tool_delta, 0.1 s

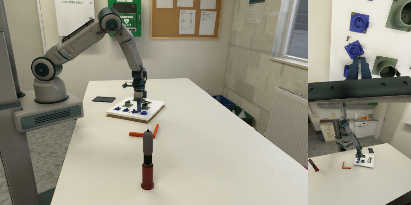R -82 520 1298, 0 100 0, 9 0 100, 6. Base. Camera 569, 1 34 94, 100 -2 0

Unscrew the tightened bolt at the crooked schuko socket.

R501503500500500452499 B500500500
